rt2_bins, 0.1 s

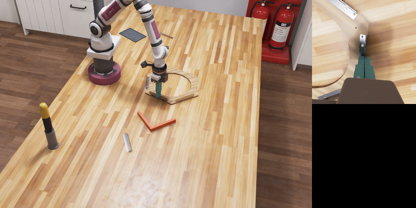R 321 -109 30, 0 0 -100, -31 -95 0, 0. Camera 603 -1361 1107, -17 73 -66, 97 25 2

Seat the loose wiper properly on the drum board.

0 128 128 127 128 128 128 255
